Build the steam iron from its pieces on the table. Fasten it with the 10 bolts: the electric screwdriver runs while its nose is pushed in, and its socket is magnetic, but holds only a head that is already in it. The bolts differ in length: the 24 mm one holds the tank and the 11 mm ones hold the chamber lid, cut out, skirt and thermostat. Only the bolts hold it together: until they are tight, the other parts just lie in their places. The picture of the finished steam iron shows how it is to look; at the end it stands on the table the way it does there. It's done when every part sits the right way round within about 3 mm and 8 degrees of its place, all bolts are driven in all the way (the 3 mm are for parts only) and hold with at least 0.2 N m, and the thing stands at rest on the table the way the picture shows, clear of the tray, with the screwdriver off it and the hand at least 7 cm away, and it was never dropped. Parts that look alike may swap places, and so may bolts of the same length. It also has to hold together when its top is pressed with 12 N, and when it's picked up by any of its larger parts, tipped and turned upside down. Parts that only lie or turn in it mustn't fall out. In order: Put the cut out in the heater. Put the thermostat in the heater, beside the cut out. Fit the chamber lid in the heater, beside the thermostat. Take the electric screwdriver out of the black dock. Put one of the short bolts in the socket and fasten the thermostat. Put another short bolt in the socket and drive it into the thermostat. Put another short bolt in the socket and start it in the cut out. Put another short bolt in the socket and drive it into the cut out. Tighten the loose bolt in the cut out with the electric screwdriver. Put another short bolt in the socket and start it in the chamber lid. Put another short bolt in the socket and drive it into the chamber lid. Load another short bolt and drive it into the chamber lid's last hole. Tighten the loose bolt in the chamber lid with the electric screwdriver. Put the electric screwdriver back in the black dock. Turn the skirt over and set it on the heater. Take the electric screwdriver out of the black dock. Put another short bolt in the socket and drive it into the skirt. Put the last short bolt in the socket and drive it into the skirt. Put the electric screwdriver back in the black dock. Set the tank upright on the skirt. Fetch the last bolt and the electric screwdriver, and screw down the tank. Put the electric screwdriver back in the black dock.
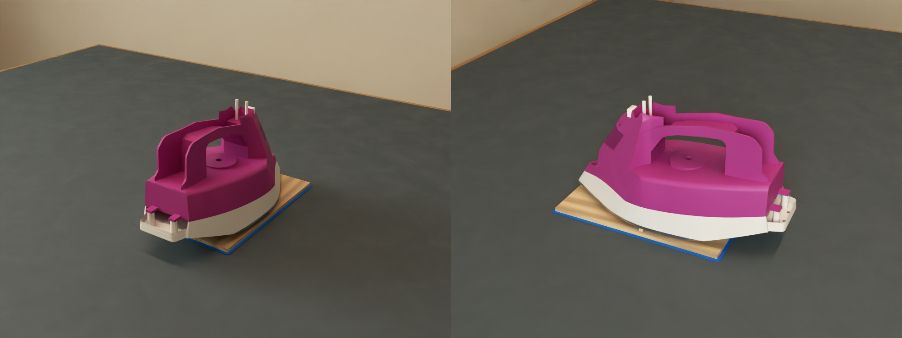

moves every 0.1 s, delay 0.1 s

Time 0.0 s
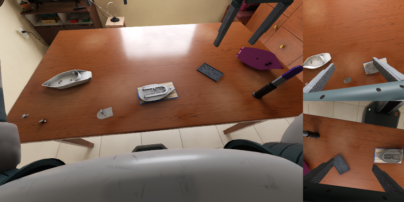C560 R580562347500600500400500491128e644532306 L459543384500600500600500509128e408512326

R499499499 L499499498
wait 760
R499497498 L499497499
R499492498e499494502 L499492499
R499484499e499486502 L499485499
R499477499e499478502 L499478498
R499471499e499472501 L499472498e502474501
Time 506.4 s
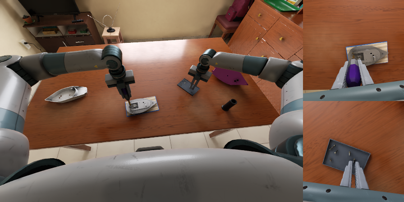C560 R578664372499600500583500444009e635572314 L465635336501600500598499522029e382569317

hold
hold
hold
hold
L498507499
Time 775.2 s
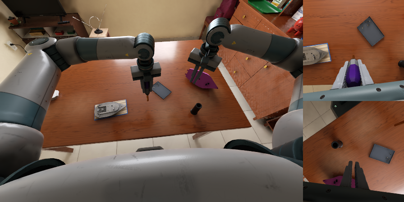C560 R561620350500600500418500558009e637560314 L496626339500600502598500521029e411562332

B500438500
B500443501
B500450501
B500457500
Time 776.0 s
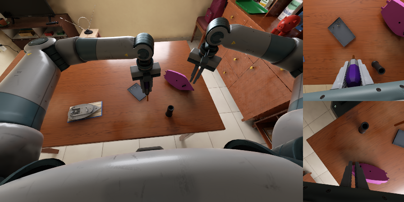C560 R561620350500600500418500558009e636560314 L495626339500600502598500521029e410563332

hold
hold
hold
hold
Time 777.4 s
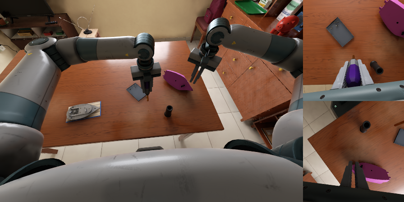C560 R561620350500600500418500558009e638560314 L496626339500600502598500521029e411563332

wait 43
R499499503 L503495497500501500500
R498499511 L511490493500503500500
R496499523 L522482488500507500500
R496499534 L534476482500513500500
R495499543 L543472478500519500500
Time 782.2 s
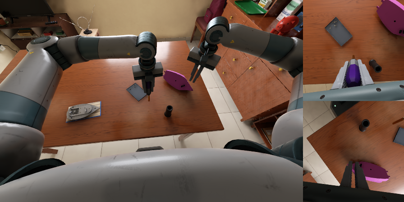C560 R561620354500600500418500558009e636561315 L499624337500600502598500518029e414561333

R495499547 L549470475500525500500
R495499543 L552471474500527500500
R496499535 L553474473500527499500
R497498524 L548484474499523499500
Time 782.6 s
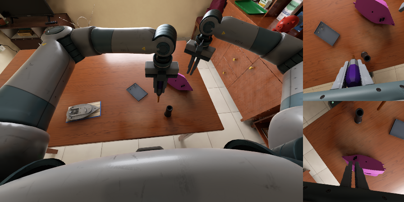C560 R560620368500600499418500558009e630561321 L514615330500600502600500492029e430555336

R498498513 L539497478500517499500
L526509485500510500500
L513515492
L504514497
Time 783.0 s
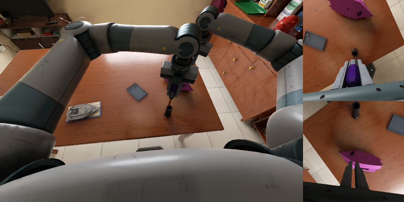C560 R559620375500600499418500558009e626561324 L528612323501600501595500470029e445553337

L500509498
L499504498
hold
hold
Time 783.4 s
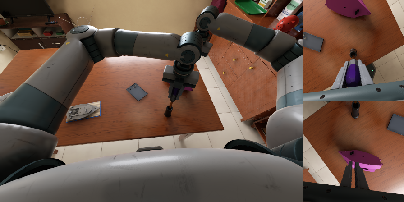C560 R559620375500600500418500558009e626561324 L530617322501600501595500469029e447556337

hold
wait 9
L499504500
L499512501500501499500
L498523501
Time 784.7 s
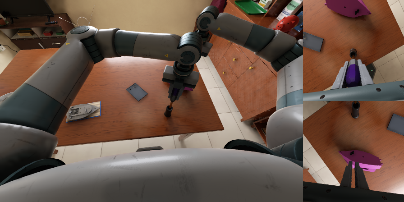C560 R559620375500600500418500558009e626561324 L530617322501600501595500469029e447556337

L498532500
L499537499
L499540498
L499535499
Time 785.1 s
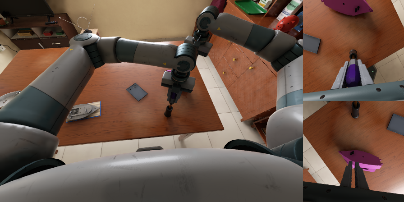C560 R559620375500600500418500558009e626561324 L530627322501600501595499469029e446563336

L499528499
L499519499
L499514499
L499512499
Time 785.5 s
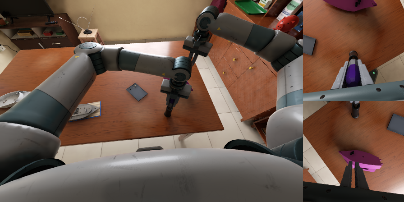C560 R559620375500600500418500558009e626561324 L530638323501600501595499469029e445569335

L499511499
L499508499
L499504498
hold
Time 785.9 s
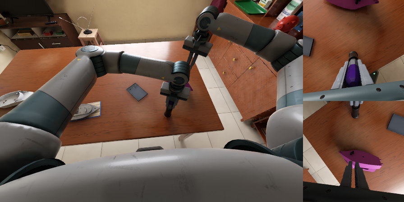C560 R559620375500600500418500558009e626561324 L530642323501600501595499469029e445572334

hold
hold
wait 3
L499500498500500500517
hold
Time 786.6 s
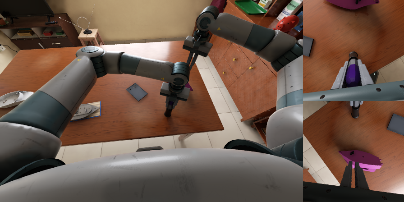C560 R559620375500600500418500558009e626561324 L530643323502600501595499469029e445572334

hold
hold
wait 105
L499496499
L499487499
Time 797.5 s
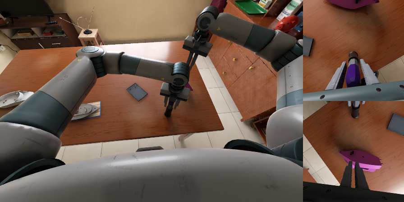C560 R559620375500600500418500558009e626561324 L530643323501600501595499469046e445572334

L499475498
L499464498
L499457498
L499454498
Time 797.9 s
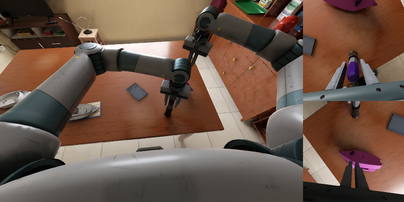C560 R559620375500600500418500558009e626561324 L530637322502600501595499469046e445568335

L498453499
L493453500500499500500
L483455503500497500500e486477503
Re499499501 L466460506500495500500
